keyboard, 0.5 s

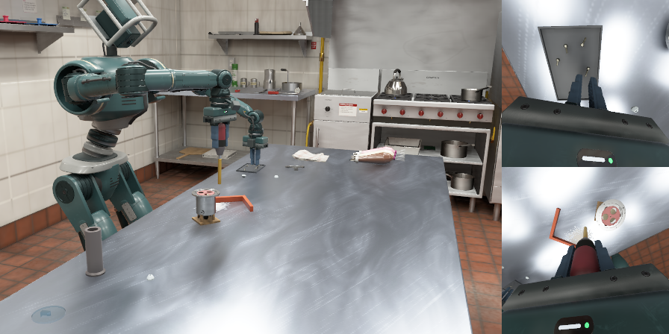R -97 311 1603, 0 100 -1, -63 -1 -78, 35. L 26 518 2228, 0 100 -1, 84 -1 -53, 14. Base. Camera 553, 0 24 97, 100 -1 0

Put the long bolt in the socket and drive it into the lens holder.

R> f5 x35 L> x3
